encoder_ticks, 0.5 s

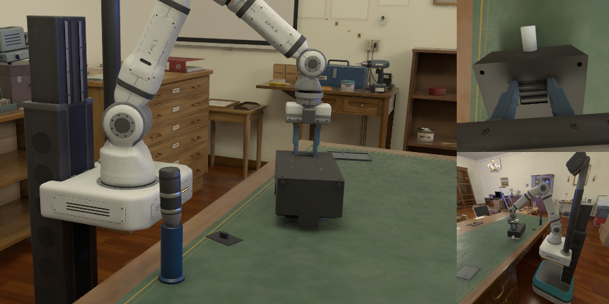R joints -18 17 112 -1 51 -88, 501 138 131, 0 -1 -100, 96 28 0, 38. Torso joints 380. Base. Camera 793 -1250 461, -33 91 -24, 94 35 3
1849,2243,3328,2042,2625,1042,38,380,0,0,2048

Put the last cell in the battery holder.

1850,2244,3327,2042,2624,1041,53,380,0,0,2048
